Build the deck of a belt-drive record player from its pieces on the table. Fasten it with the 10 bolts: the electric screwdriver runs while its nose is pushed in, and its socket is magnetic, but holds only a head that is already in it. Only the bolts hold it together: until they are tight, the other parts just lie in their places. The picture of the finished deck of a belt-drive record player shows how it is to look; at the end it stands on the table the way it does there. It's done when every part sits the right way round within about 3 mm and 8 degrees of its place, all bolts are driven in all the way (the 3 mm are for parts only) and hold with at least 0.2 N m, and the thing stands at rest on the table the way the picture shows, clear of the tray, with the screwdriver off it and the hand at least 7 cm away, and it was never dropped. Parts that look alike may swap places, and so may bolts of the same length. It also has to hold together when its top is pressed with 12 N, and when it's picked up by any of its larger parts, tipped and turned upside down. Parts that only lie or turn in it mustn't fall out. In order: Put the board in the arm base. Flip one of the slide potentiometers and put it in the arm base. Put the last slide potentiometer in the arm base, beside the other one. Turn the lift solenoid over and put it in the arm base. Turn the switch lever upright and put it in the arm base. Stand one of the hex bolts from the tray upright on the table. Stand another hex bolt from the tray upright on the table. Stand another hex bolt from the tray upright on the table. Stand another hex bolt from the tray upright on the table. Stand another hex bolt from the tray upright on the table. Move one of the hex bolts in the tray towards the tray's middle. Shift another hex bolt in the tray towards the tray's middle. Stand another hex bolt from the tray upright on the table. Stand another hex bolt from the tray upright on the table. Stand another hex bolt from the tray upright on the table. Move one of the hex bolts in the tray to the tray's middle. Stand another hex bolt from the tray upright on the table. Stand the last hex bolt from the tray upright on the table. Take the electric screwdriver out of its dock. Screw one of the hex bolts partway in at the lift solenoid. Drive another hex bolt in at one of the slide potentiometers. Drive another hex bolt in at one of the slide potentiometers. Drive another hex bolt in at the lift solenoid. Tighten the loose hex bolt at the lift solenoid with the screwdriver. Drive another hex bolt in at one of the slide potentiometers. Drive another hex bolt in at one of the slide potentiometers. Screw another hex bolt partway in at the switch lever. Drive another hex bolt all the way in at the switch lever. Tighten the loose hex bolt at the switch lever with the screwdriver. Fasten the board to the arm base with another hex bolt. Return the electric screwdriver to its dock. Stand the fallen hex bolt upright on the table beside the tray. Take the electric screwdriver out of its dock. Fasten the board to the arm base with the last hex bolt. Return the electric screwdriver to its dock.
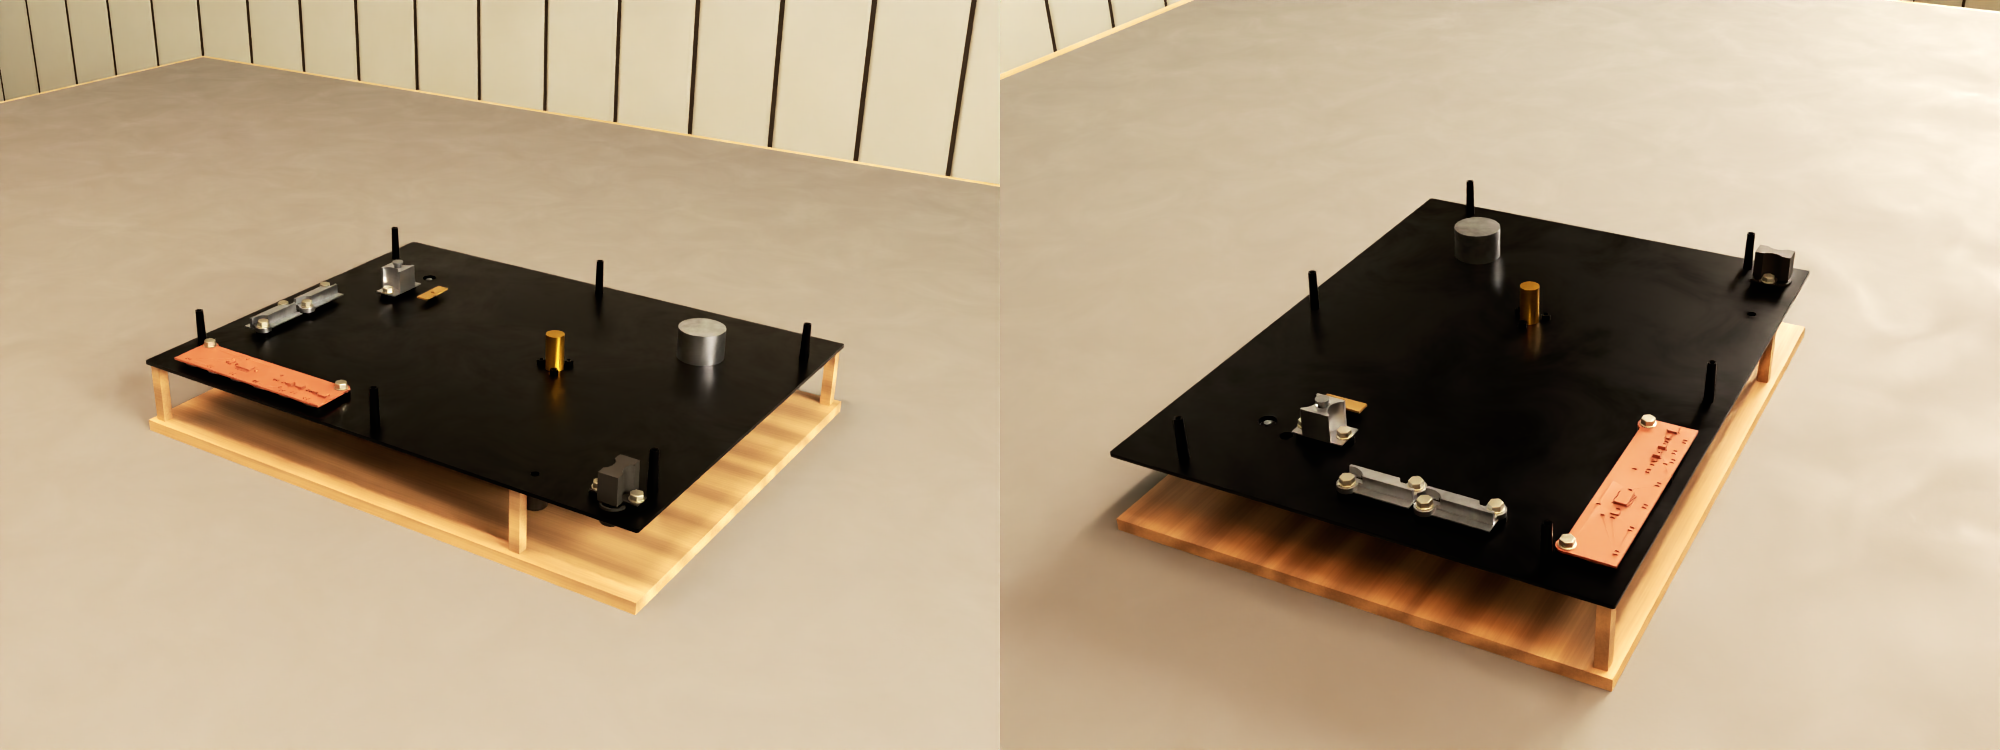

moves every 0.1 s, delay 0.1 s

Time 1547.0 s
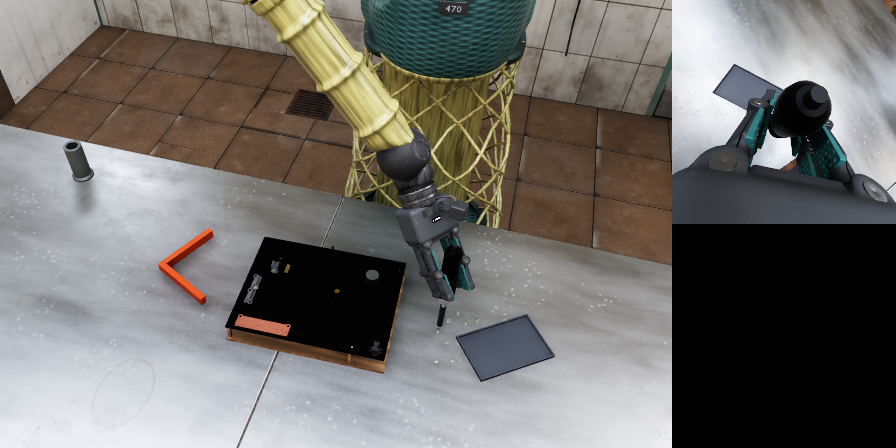C546 R550708417535576446415502447029e459572482

R499505502
R499506502e492511499
R500505501
R500503500
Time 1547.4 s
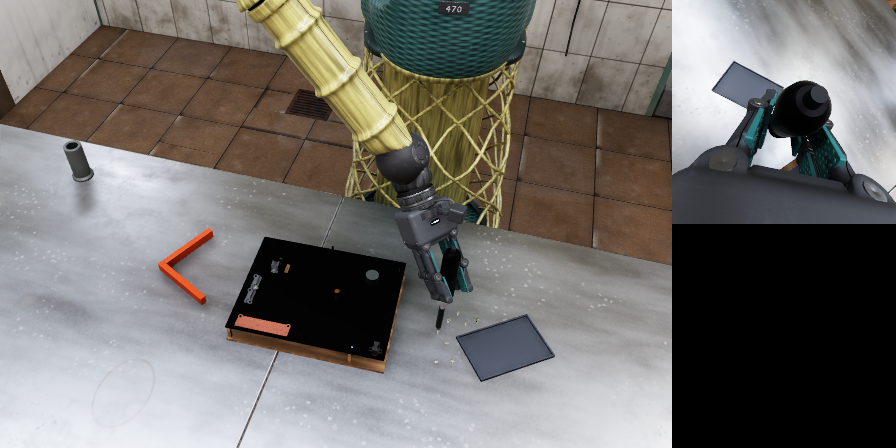C546 R550710417535576446415502447029e457575482

R500502500
R501502500
R500501500
hold
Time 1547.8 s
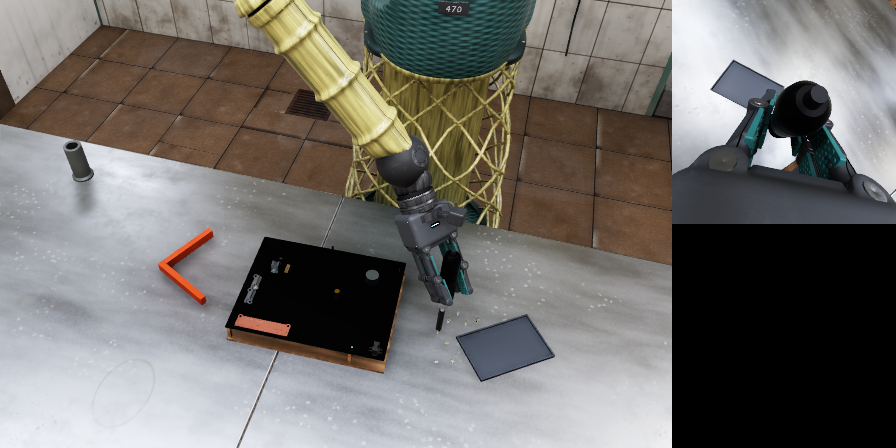C546 R550711417535576446415502447029e457577481

R500499501
hold
hold
hold
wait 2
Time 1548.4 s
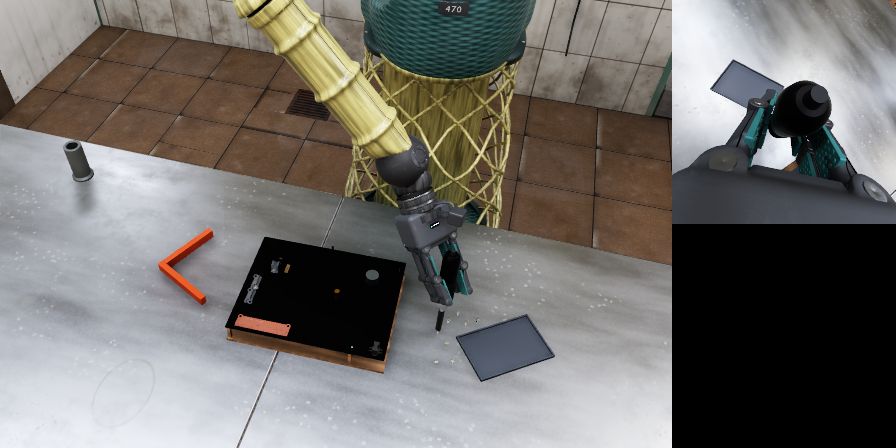C546 R550711417535576446415502447029e457577481

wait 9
R500500500
R500501500
R500502501
hold
hold
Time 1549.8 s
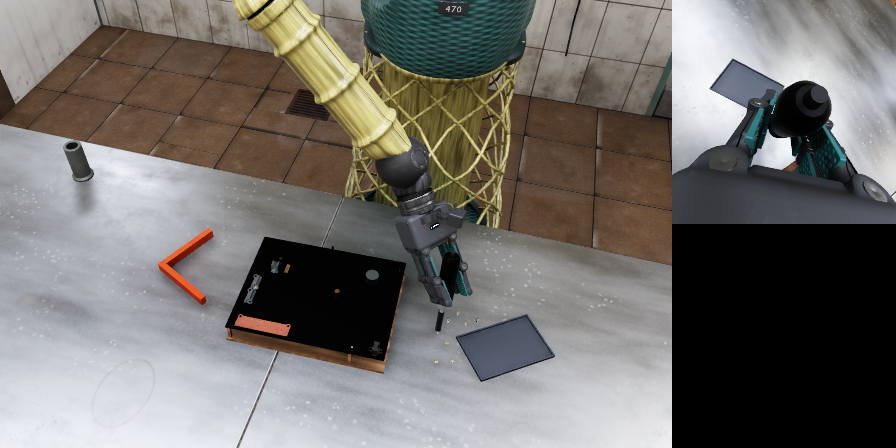C546 R550712417535576446415502447029e457578481

hold
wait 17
R500501500500501500500
R500500500500503500500
R500500500500506500500
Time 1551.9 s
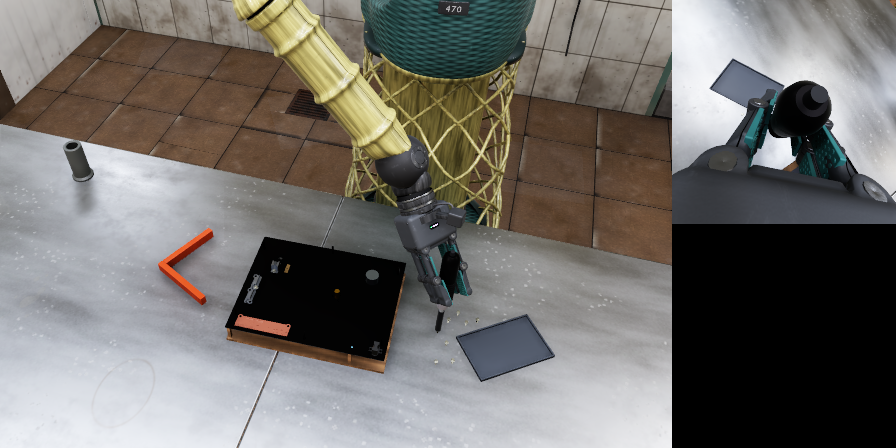C546 R550712417535576446415502447029e456578481

R500500500500508500500
R501500500500508500500
R501500501500509500500
R500500501500509500500
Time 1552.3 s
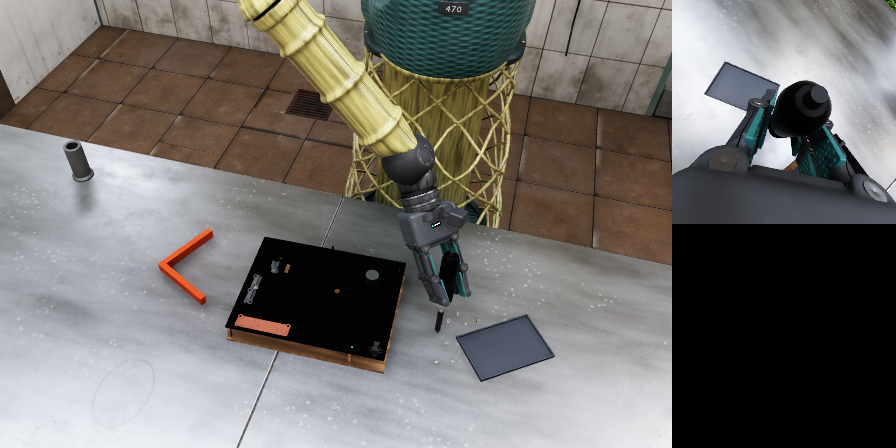C546 R550712417529576442410502456029e458578480

R500500500500509500500
R500500500500510500500
R500500499500510500500
R500500499500509500500
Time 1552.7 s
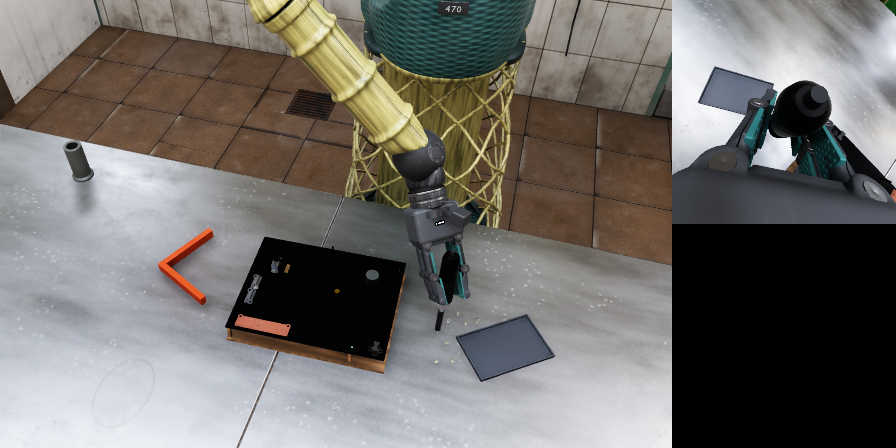C546 R550712417521576439405502470029e461578478

R500500500500509500500
R500500500500509499500
R500501500500509499500
R501501500500509500500e505505495
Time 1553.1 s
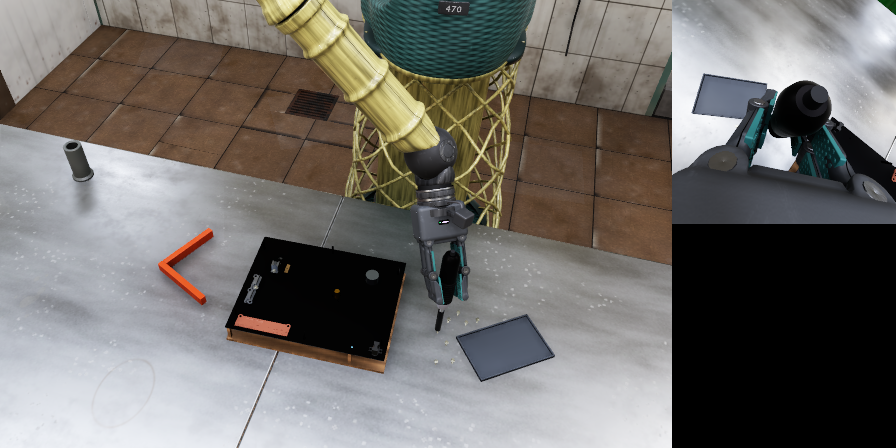C546 R549712417512576436402502483029e465578477

R501500501500508500500
R500501500500507500500
R500501500500505499500
R500500500500504499500
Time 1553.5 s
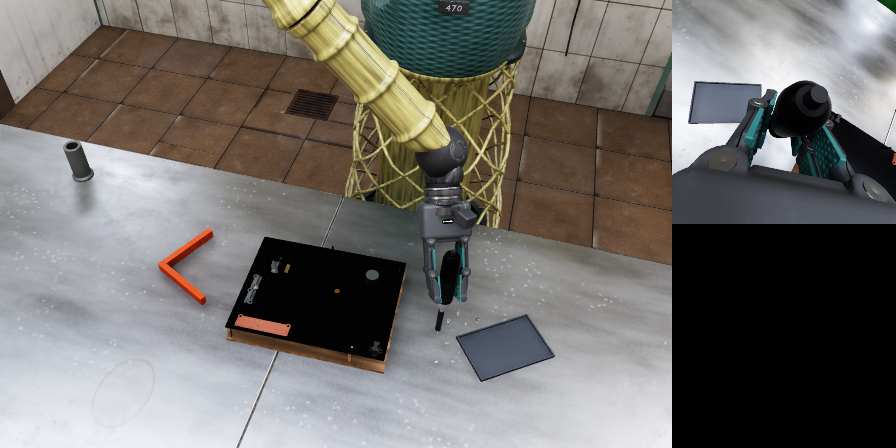C546 R549712417505576435400501495029e467580475

hold
hold
hold
hold
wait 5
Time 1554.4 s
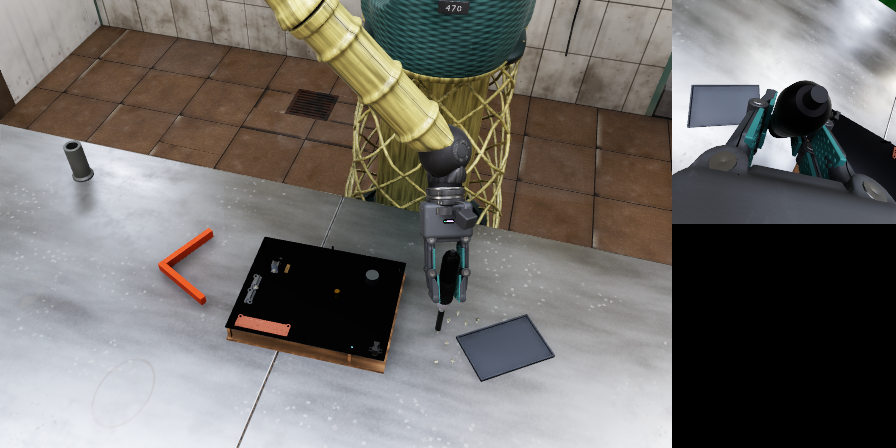C546 R549712417503576435400502498029e468580475

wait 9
R501500499500501500500
R500500500500503500500
R500500500500505500500
R500500500500507500500
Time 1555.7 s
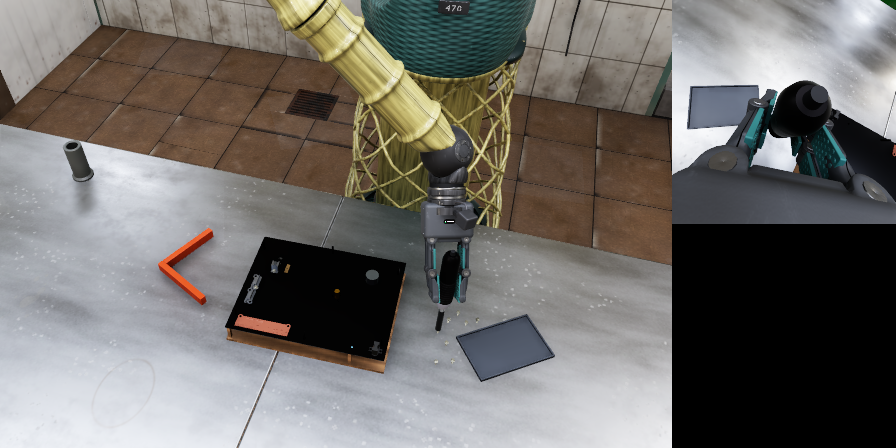C546 R549712417501576435400502501029e469580475

R501500500500508500500
R501500500500509500500
R500500500499509500500
R499500500499509500500
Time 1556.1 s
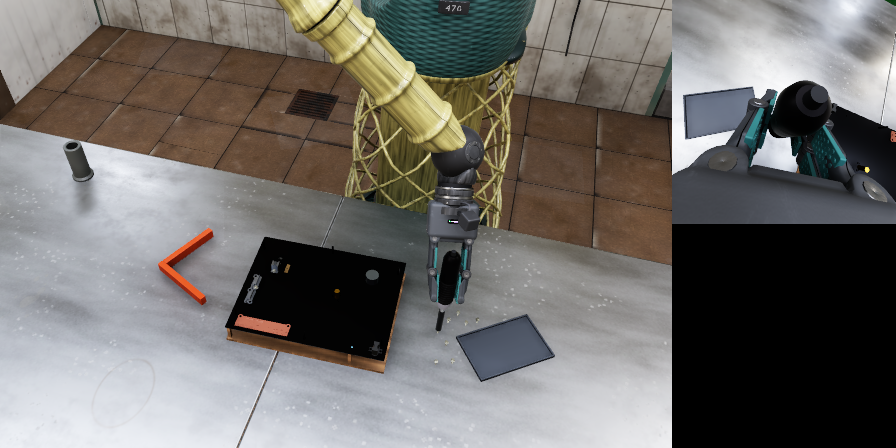C546 R549712417493576436401502513029e472580473

R499500501500509500500
R500500501500509500500
R501500501500510500500e507506496
R501500500500510500500
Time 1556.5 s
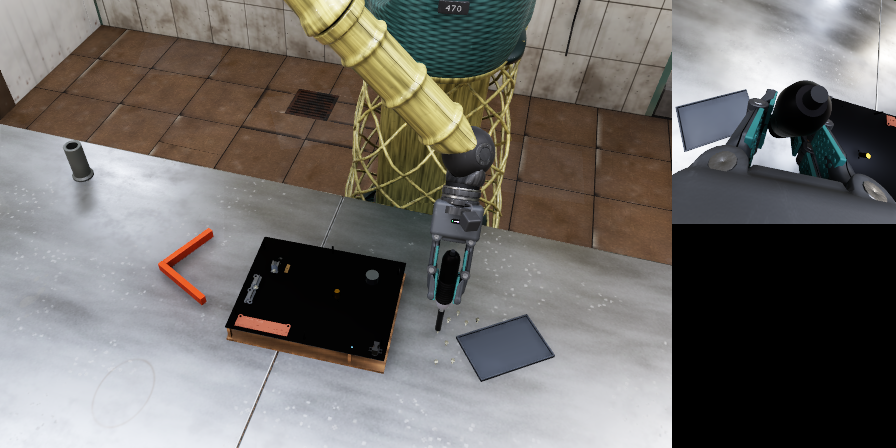C546 R549712417484576437404502527029e476581472

R500500500500509500500
R500501500500509500500
R500501500500509500500
R500501500500508500500
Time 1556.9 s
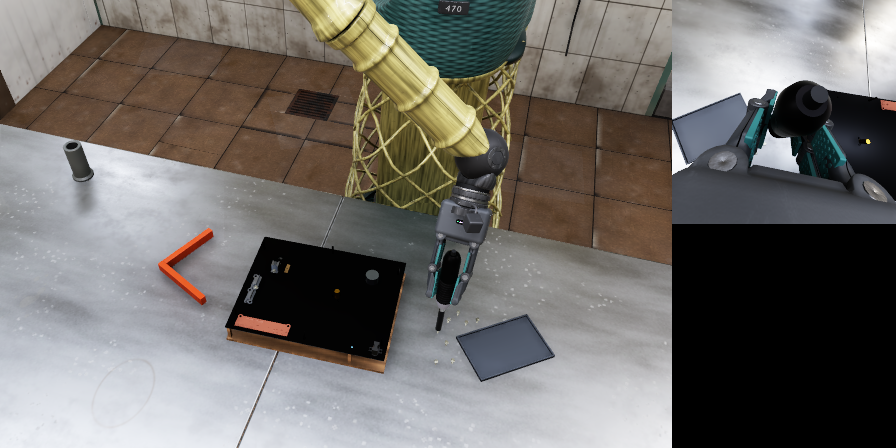C546 R549712418475576440408502540029e479583470

R500501500500507500500
R500500500499506499500
R500500500499504499500
R500500500500502500500
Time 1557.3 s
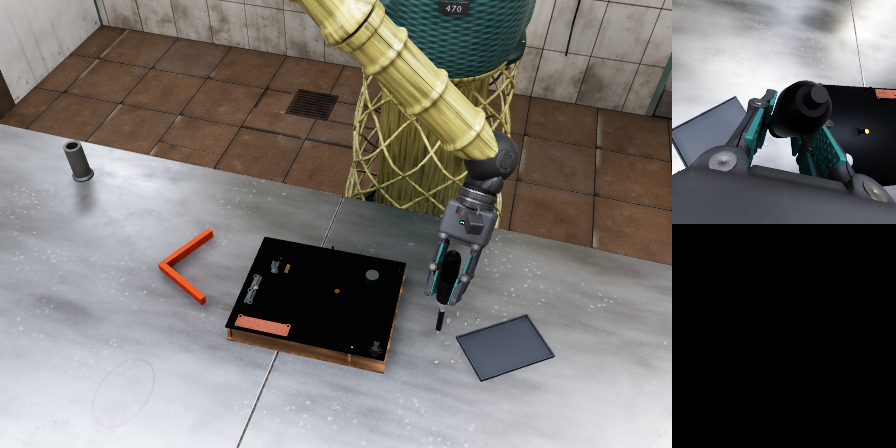C546 R548712418470576443413502549029e482584469

hold
hold
hold
hold
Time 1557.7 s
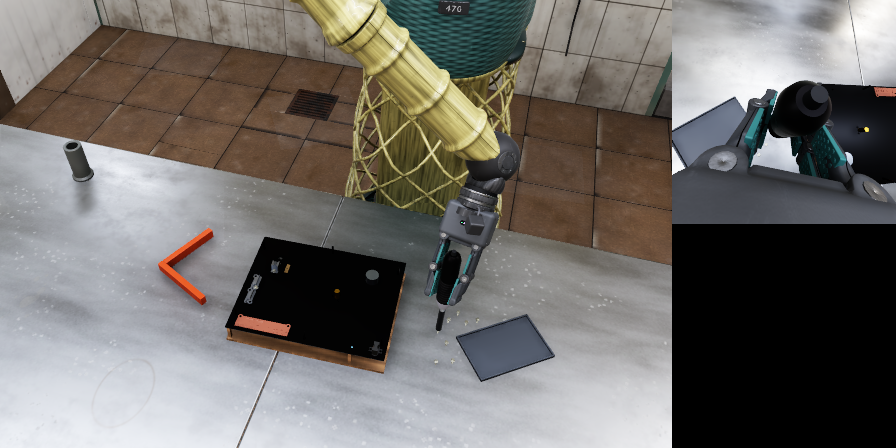C546 R548712418469576443413502550029e482584469

hold
hold
hold
hold
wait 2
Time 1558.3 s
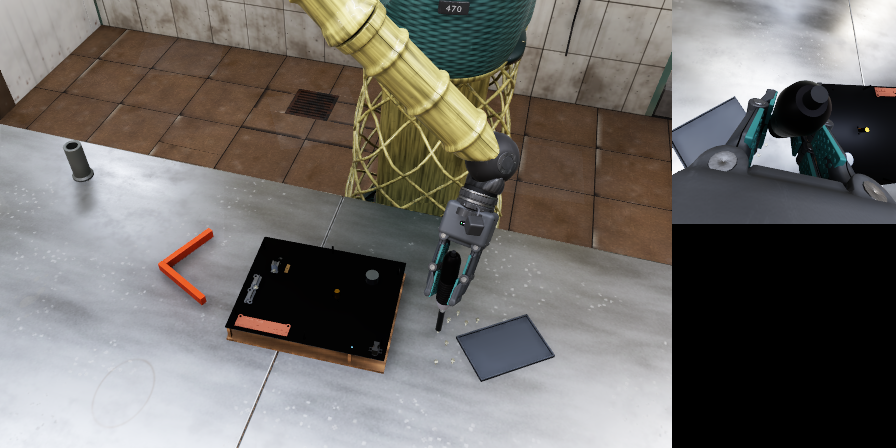C546 R548712418469576443413502550029e482584469

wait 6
R500500499
hold
R500500500
hold
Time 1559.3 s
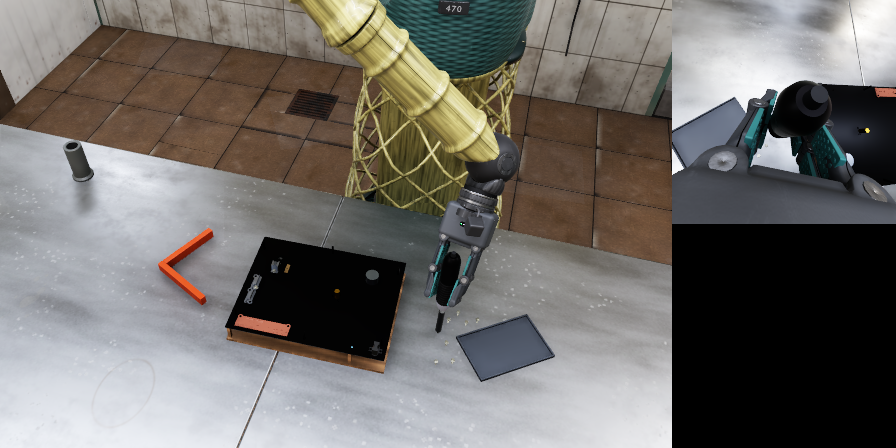C546 R548712417469576443413502550029e482584469

R500500501
R500500501
R501500501
R501500501500500500500
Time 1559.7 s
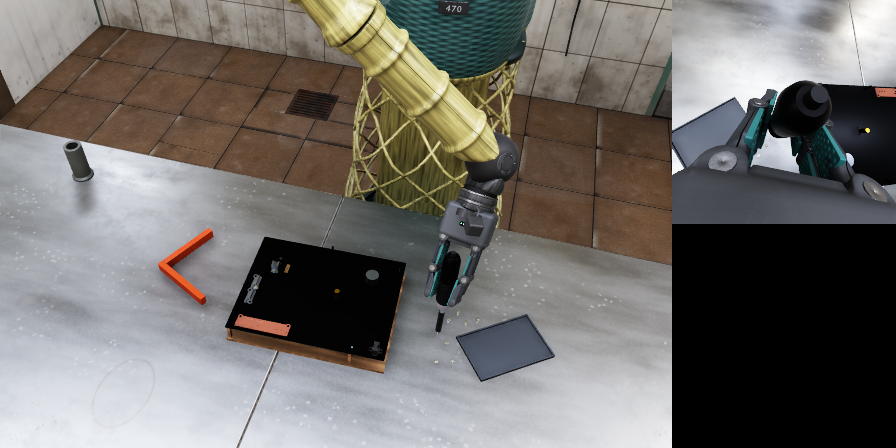C546 R548712417469576443413502550029e482584469

R501500500
R500500499
hold
hold
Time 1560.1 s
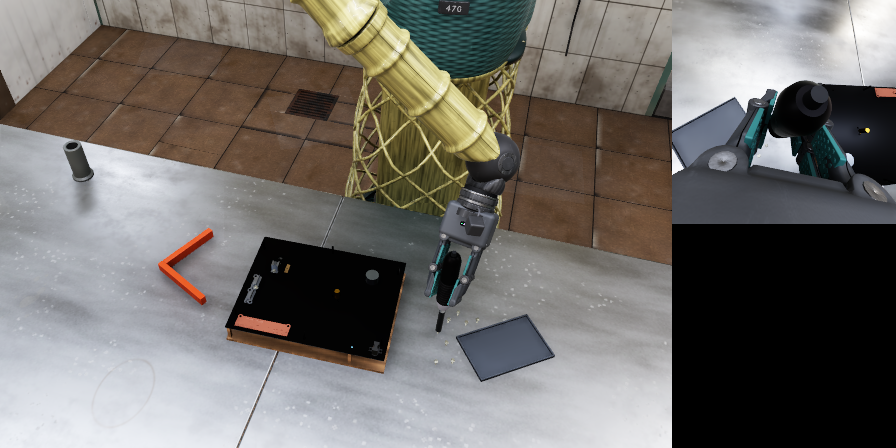C546 R548712417469576443413502550029e483584469

R499500500
hold
R500500501
hold
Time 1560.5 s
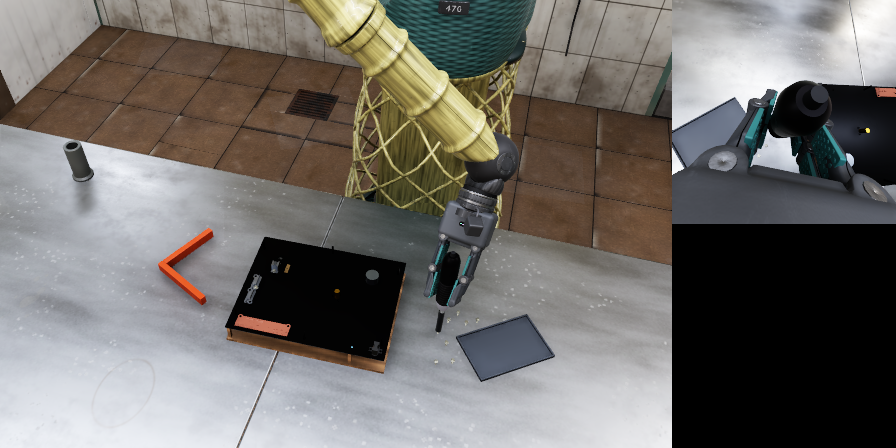C546 R548712417469576443413502550029e482584469

R501500501
R501500500
R501500499
hold
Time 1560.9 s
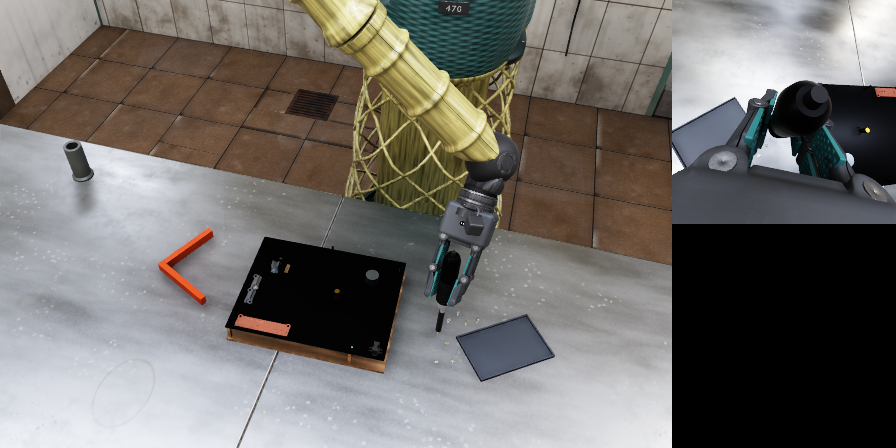C546 R548712417469576443413502550029e483584469

hold
hold
R500499500
hold
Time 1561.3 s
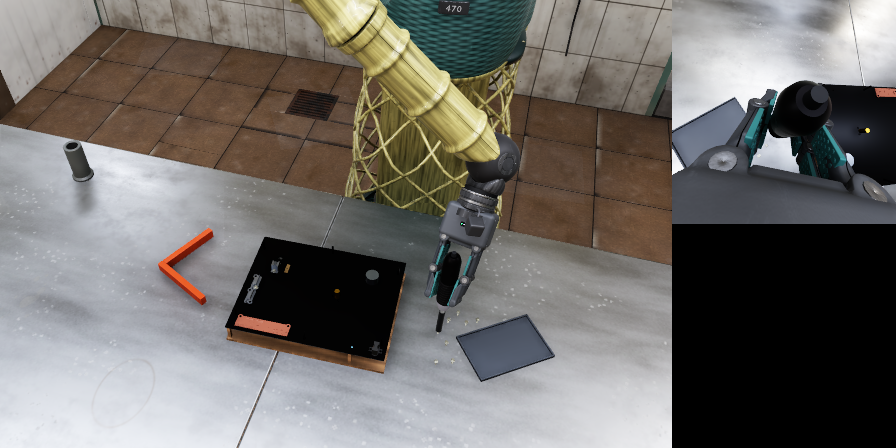C546 R548712417469576443413502550029e483584469

hold
hold
hold
hold
hold
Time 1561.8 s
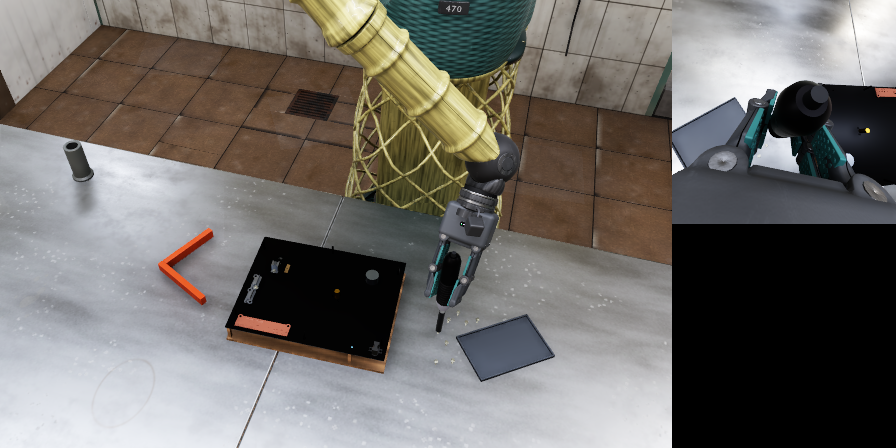C546 R548712417469576443413502550029e483584469

hold
hold
hold
hold
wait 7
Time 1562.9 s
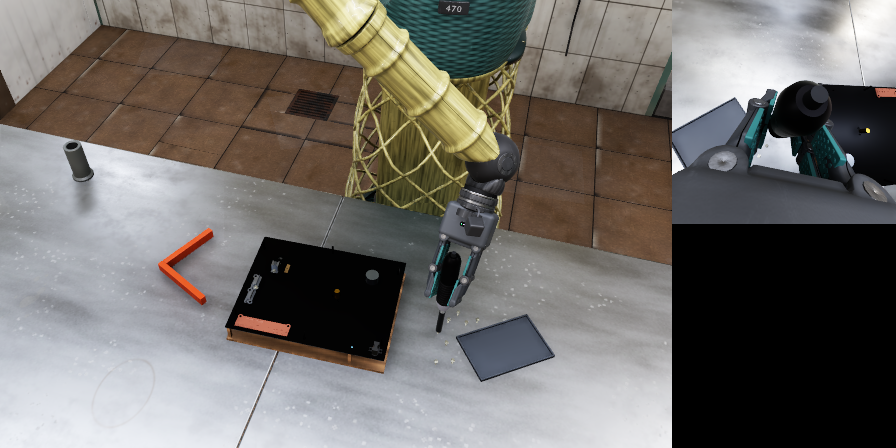C546 R548712417469576443413502550029e483584469

R501499501
R501500501
R500500501
R500500501
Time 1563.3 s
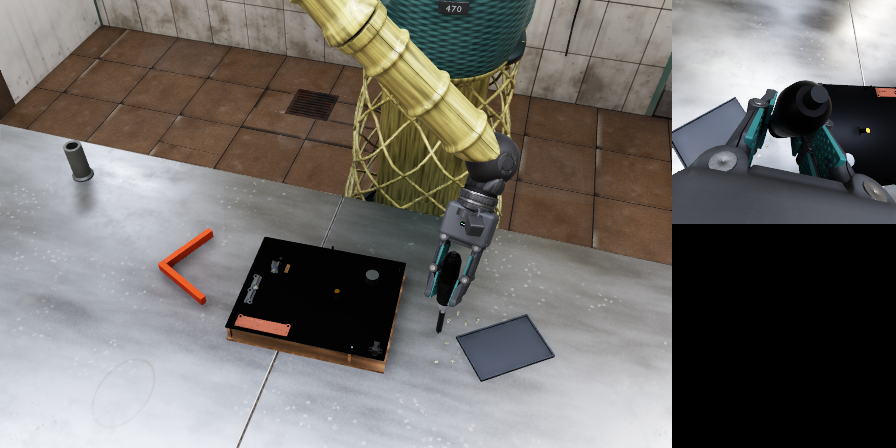C546 R549712417469576443413502550029e483584469

hold
hold
hold
hold
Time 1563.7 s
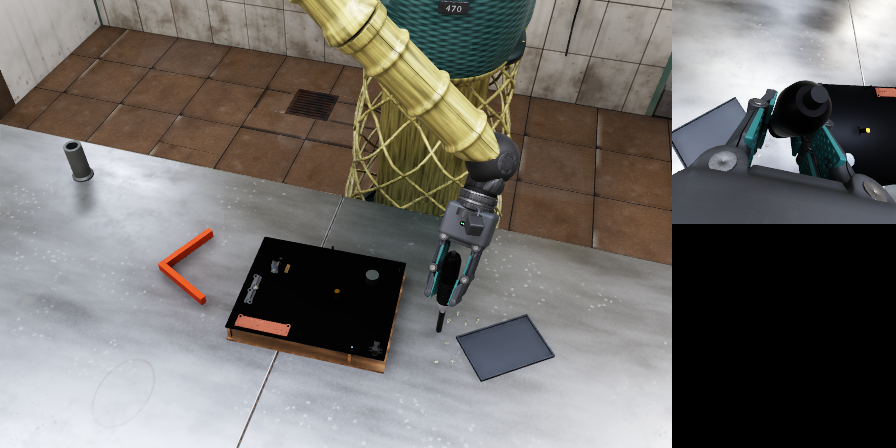C546 R549712417469576443413502550029e483584469

hold
hold
hold
hold
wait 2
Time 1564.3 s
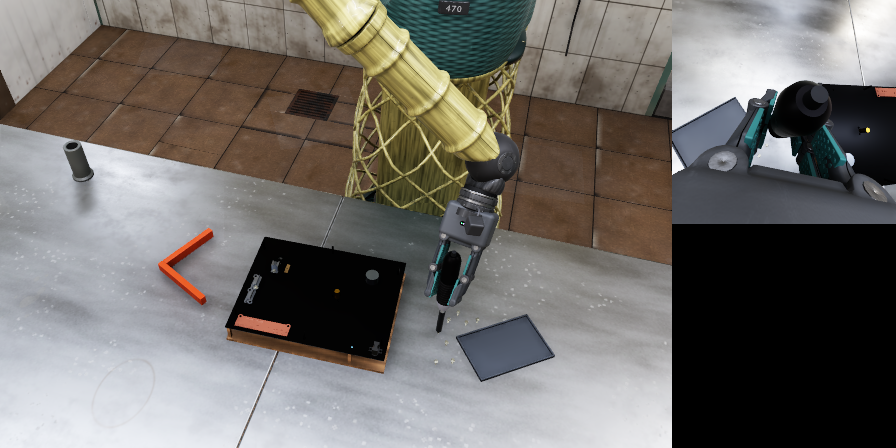C546 R549712417469576443413502550029e483584469

hold
hold
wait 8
R500497501
R500494501
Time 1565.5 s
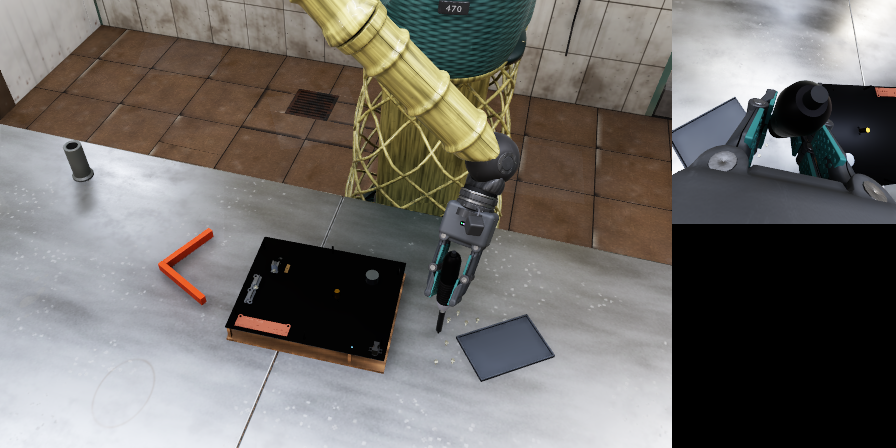C546 R549712418469576443413502550029e483584469

R500489500
R500486500
R495482500
R489479501e484487509
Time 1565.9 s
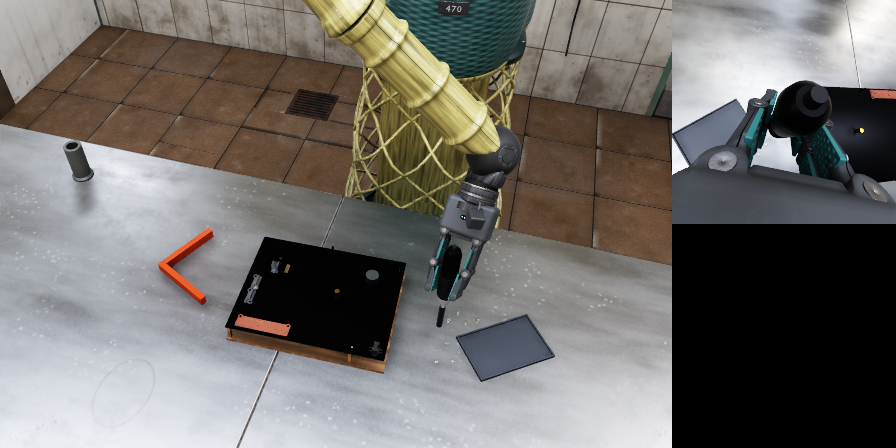C546 R548708418469576443413502550029e482581470

R475477503
R461476505500499500500
R453477506
R450480506500499500500
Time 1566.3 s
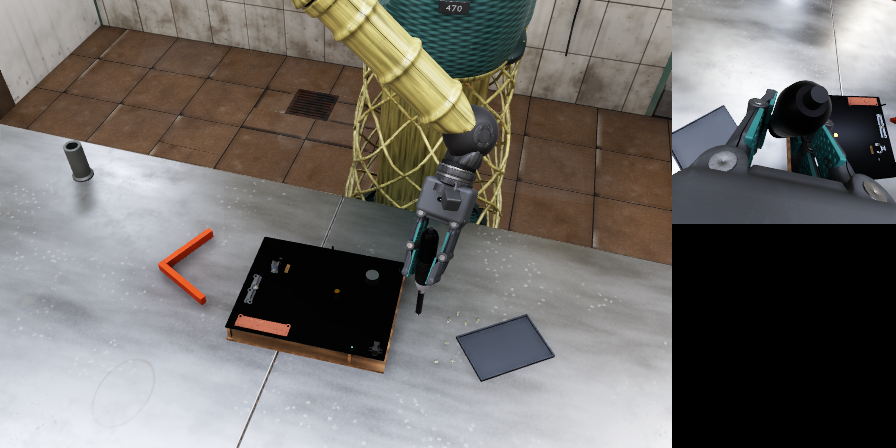C546 R536699419470576443413502549029e471574476

R449484505500499500500e454488529
R449488505
R447490506500499500500
R446491507e455495534
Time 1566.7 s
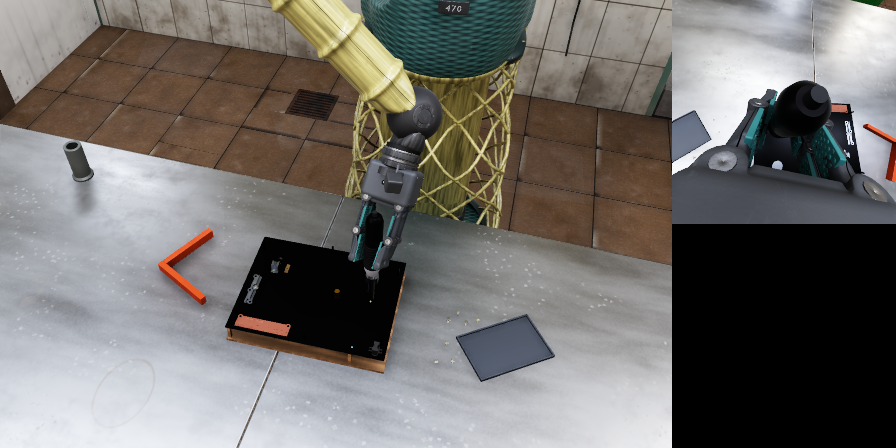C546 R514693421471576442412502547029e451568489

R447493508500499501500
R447496507500499501500
R447498506e460503536
R446500506500499500500
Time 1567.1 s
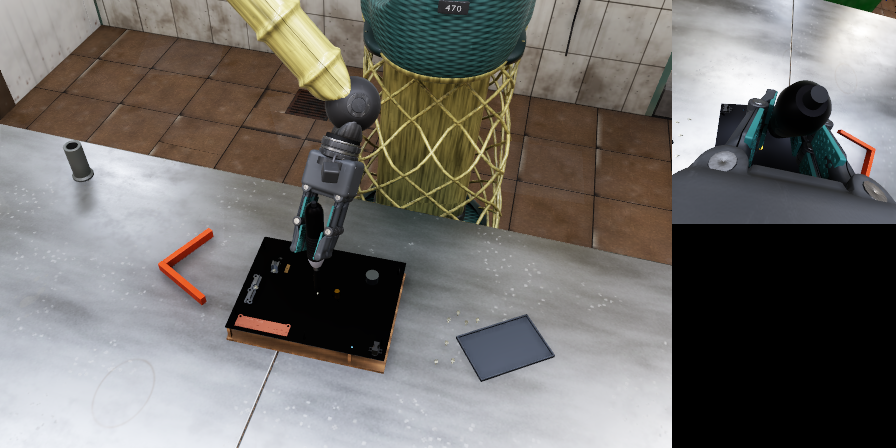C546 R490690424472576442411502545029e433566504

R447503507
R450506507500499500500e468509533
R461508505
R472510503
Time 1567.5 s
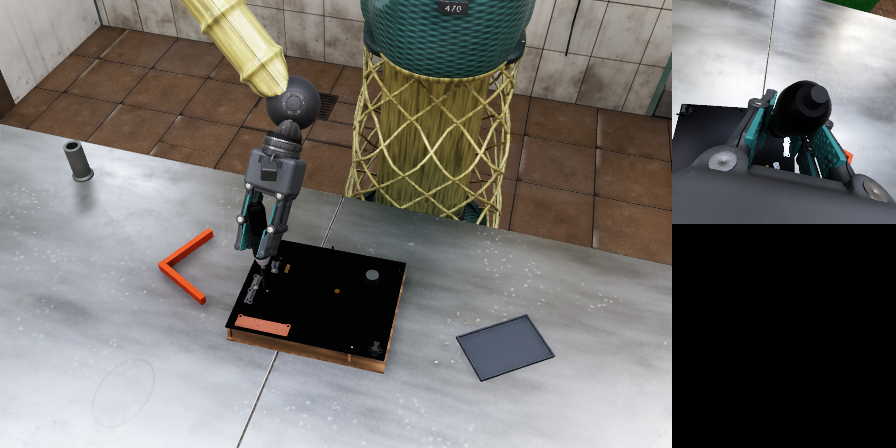C546 R468693427473576441410503544029e417569520

R484511502500500501500
R493510501
R498506501
hold
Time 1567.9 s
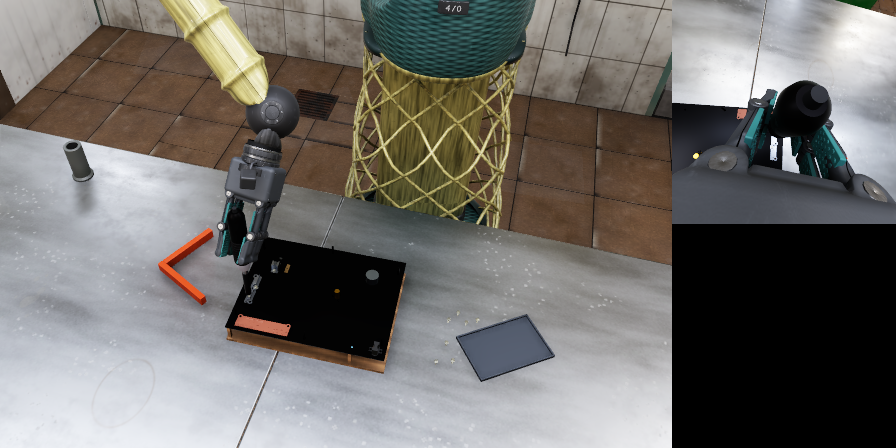C546 R462698428473576441410502544029e412573523

R500499500
hold
hold
hold
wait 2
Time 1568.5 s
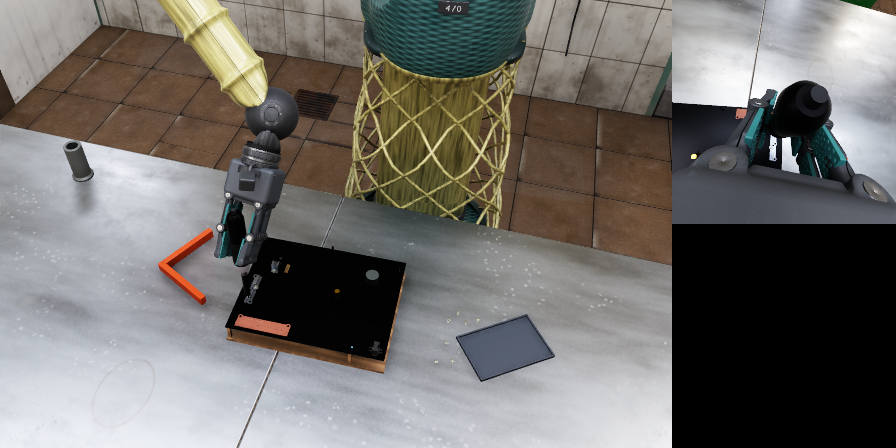C546 R461698428473576441410502544029e412573523

hold
hold
hold
hold
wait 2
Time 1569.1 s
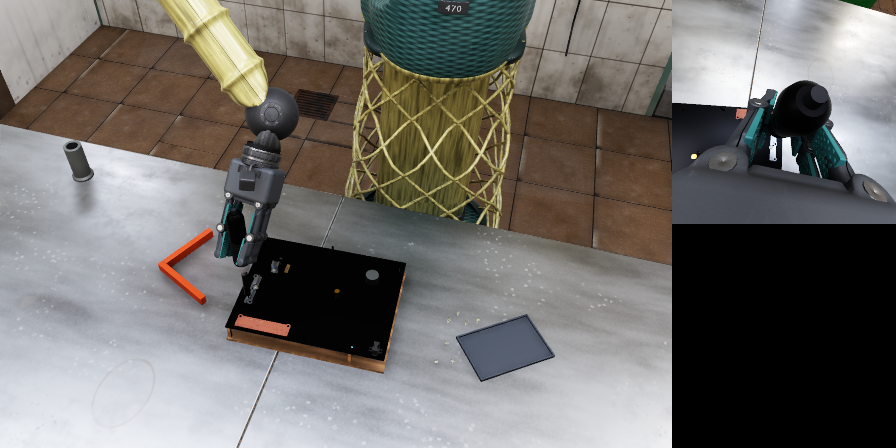C546 R462698428473576441410502544029e412573523

hold
hold
hold
hold
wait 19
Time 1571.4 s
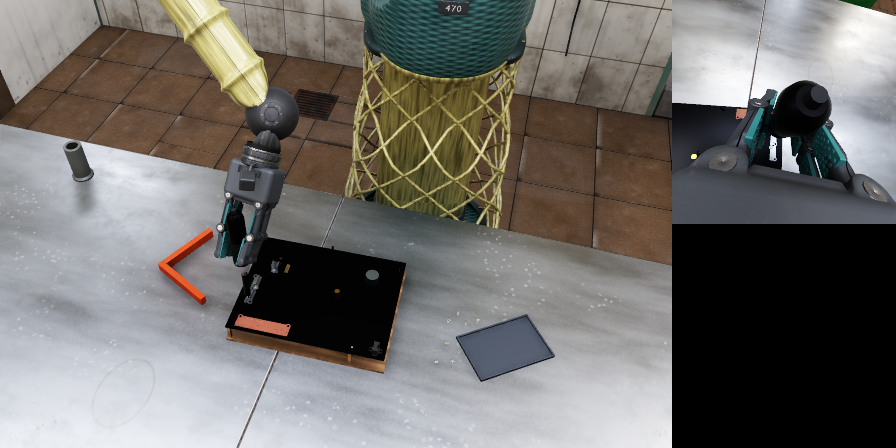C546 R462698428473576441410502544029e412573523

hold
hold
hold
hold
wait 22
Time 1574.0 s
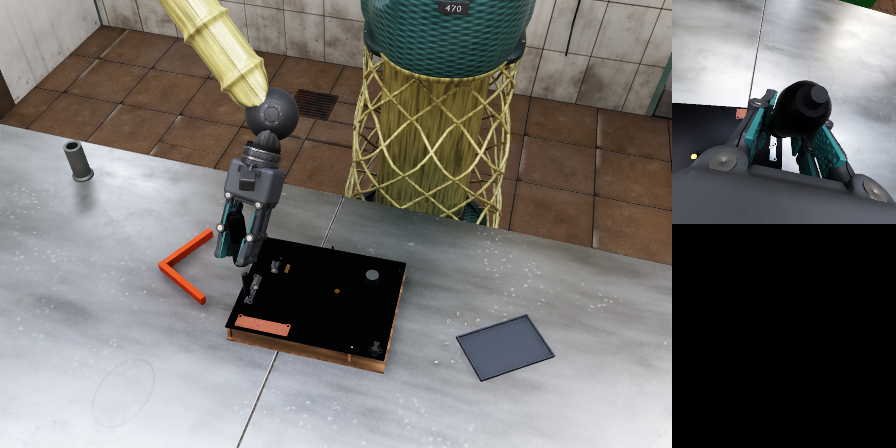C546 R462698428473576441410502544029e412573523

hold
hold
hold
hold
hold
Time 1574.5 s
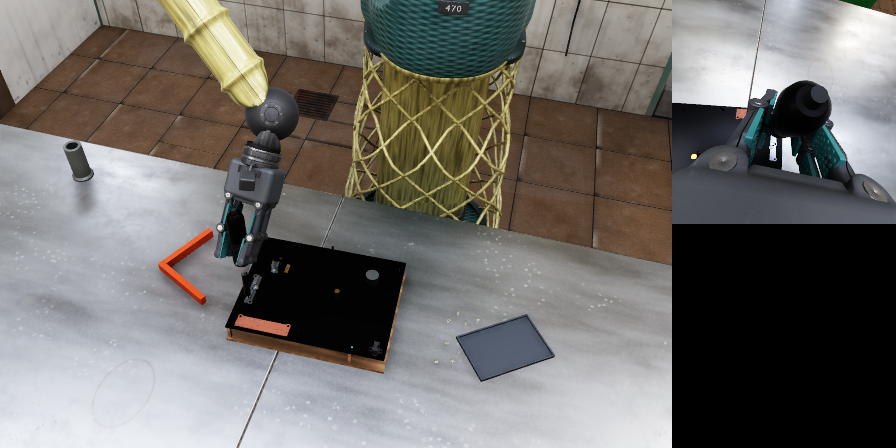C546 R462698428473576441410502544029e412573523

hold
hold
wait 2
R502501500e498504500
R502503500
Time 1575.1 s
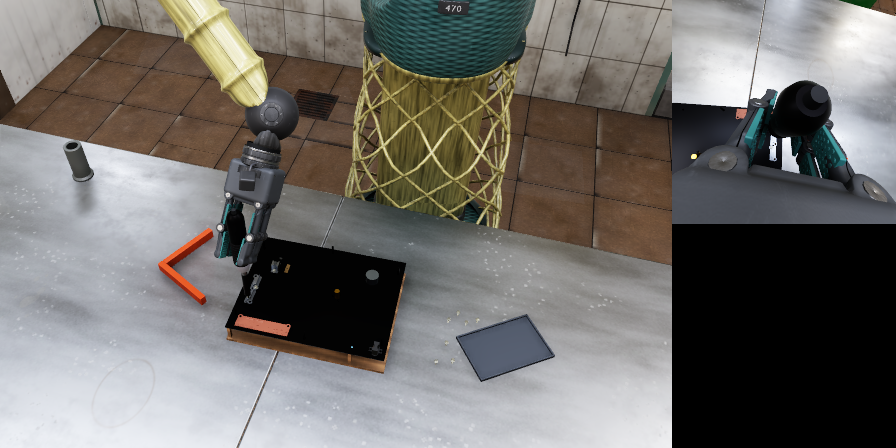C546 R462698428473576441410502544029e412573523

R501503500
R501502500
R501502500
R501502500
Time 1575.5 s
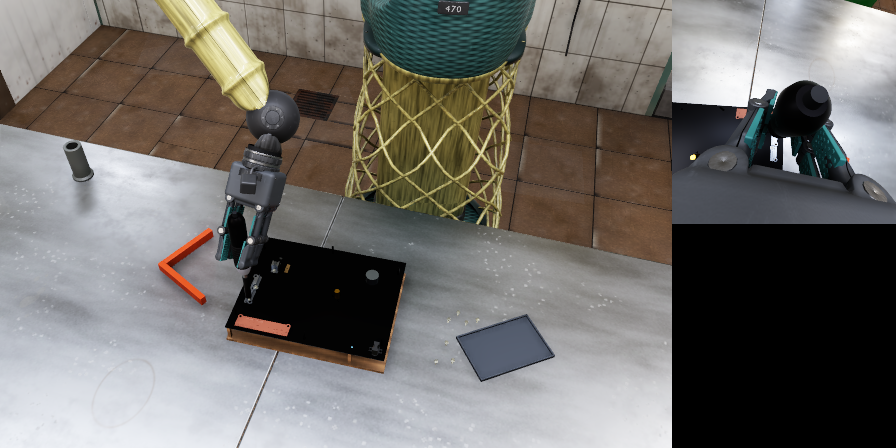C546 R462699427473576441410502544029e412575522

R501502501
hold
R501500500
R501500500
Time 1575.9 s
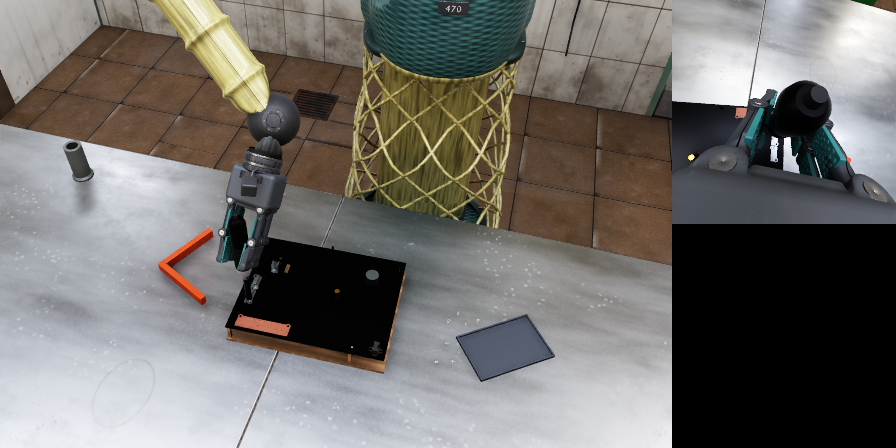C546 R462701428473576441410502544029e412576522

R501501500
hold
R500501500
hold
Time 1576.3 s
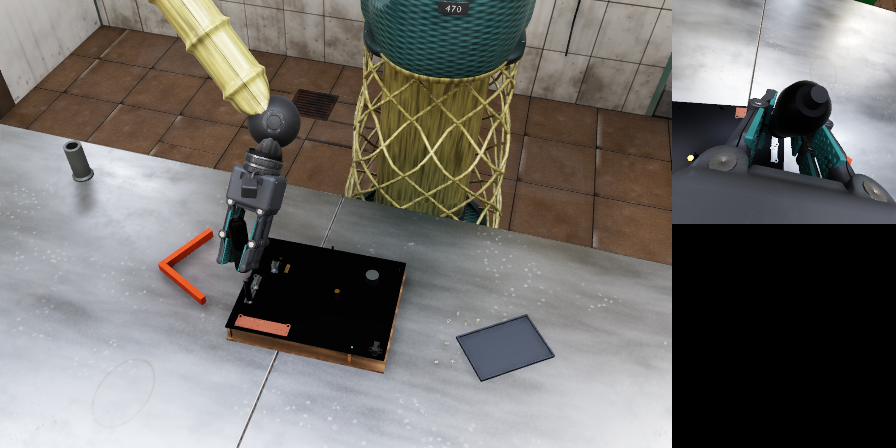C546 R462701427473576441410502544029e412576521

R501501501
R501501501
hold
R501500500
